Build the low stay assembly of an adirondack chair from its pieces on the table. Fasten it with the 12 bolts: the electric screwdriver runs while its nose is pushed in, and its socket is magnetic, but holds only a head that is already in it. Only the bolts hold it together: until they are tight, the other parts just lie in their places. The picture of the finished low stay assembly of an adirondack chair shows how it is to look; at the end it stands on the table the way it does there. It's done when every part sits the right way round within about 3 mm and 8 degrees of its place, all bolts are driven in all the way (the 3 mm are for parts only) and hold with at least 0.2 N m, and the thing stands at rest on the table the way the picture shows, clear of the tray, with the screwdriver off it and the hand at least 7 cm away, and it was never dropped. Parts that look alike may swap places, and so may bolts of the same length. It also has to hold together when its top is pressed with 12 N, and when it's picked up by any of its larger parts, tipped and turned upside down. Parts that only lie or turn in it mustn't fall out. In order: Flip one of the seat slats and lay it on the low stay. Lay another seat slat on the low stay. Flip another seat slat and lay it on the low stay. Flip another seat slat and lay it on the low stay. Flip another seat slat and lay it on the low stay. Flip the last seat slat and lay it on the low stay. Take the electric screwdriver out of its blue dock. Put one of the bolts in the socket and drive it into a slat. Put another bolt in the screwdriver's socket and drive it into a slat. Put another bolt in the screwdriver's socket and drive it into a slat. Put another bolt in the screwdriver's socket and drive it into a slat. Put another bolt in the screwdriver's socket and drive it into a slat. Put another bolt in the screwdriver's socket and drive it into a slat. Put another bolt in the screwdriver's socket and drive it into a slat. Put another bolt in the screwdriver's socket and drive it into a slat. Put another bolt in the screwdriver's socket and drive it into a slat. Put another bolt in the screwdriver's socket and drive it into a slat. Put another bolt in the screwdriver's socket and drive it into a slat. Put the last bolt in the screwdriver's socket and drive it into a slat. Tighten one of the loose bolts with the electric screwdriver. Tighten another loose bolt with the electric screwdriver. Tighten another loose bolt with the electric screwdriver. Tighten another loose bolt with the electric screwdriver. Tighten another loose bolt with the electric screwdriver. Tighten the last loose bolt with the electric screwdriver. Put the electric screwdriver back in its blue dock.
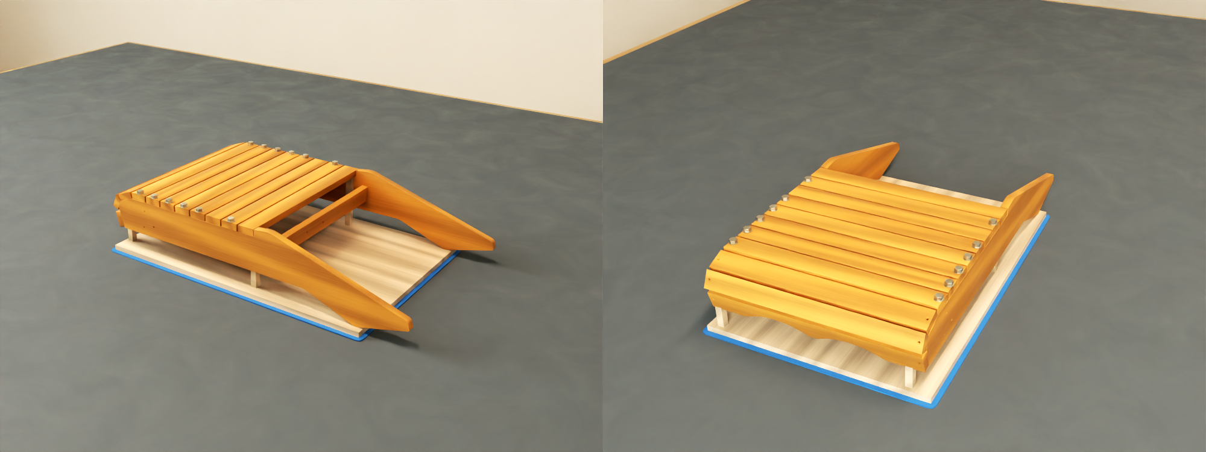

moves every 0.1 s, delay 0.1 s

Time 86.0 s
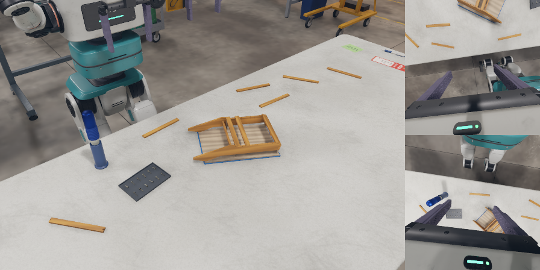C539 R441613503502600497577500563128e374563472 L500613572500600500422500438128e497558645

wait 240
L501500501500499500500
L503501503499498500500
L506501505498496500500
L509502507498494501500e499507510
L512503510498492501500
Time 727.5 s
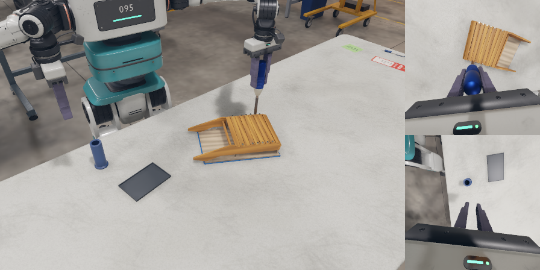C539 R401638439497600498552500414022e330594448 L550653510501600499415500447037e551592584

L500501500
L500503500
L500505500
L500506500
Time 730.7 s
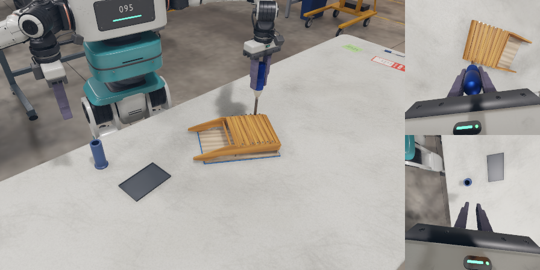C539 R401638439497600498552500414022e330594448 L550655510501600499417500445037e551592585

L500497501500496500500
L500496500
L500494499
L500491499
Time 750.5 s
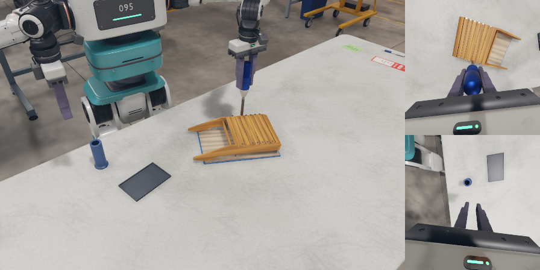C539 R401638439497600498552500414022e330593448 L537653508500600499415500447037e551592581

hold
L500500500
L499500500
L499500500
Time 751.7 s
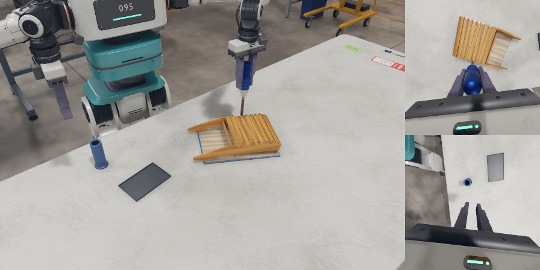C539 R401638439497600498552500414022e330593448 L537653508501600499415500447037e551592581

hold
L500502500
L500503500
L500503500
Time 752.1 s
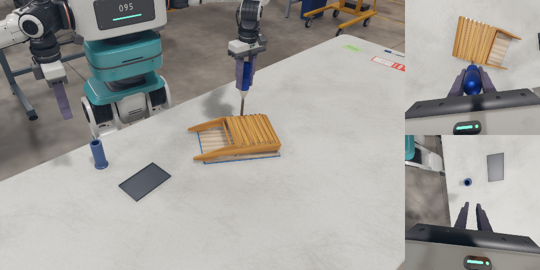C539 R401638439497600498552500414022e330593448 L537654508501600499415500447037e551592581

L500504500
L500505500
hold
hold
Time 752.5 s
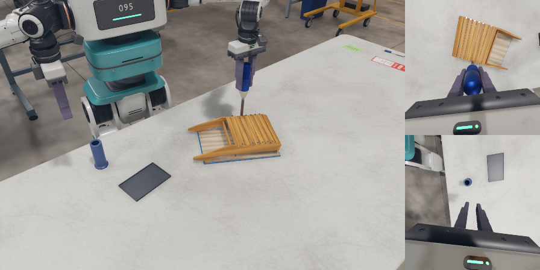C539 R401638439497600498552500414022e330593448 L537655508501600499415500447037e551593581

hold
hold
L500504500
hold
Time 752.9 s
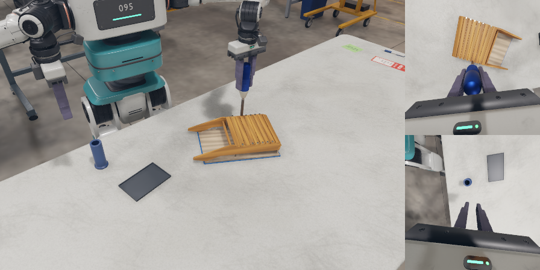C539 R401638439497600498552500414022e330593448 L537655508501600499415500447037e551593581

L500503501
hold
L500503500
hold
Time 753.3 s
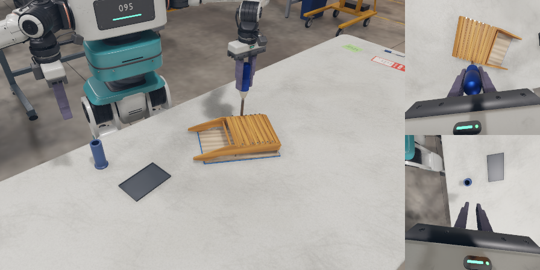C539 R401638439497600498552500414022e330593448 L537655508501600499415500447037e551593581

hold
hold
hold
hold
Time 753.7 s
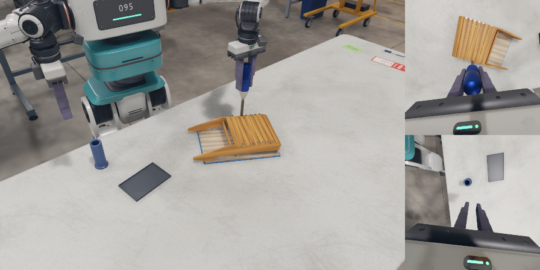C539 R401638439497600498552500414022e330593448 L537655508501600499415500447037e551593581

L500504500
hold
hold
hold
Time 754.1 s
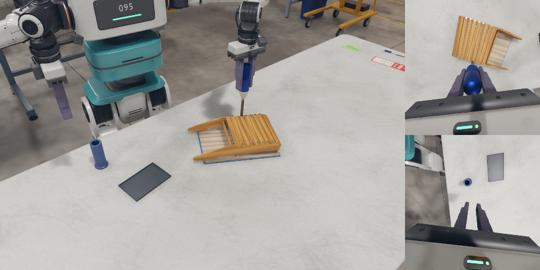C539 R401638439497600498552500414022e330593448 L537655508501600499415500447037e551593581

hold
hold
L500504500
hold
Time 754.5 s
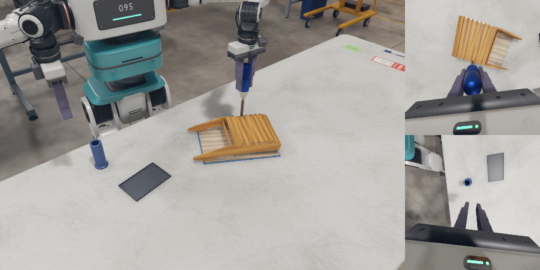C539 R401638439497600498552500414022e330593448 L537655508501600499416500446037e551593581

hold
hold
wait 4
L500502500500499500500
L500500501500498500500
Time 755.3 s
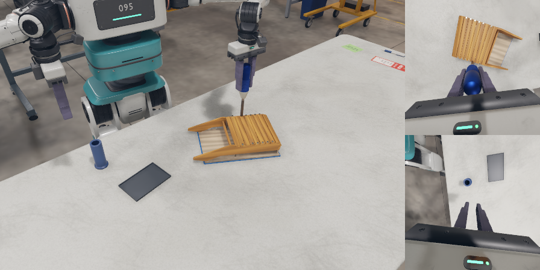C539 R401638439497600498552500414022e330593448 L537655508501600499416500447037e551593581

L500499501500497500500
L500498501500496500500
L500497500500496500500
L500496500
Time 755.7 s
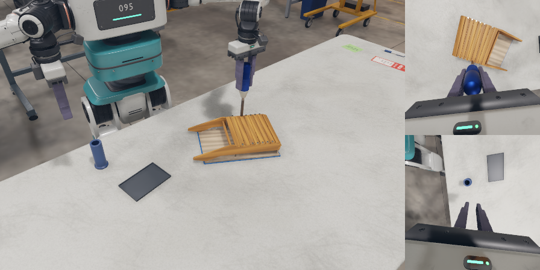C539 R401638439497600498552500414022e330593448 L537655508501600498418500443037e551593581

L500493500
L500490500
L500492500
L500496500
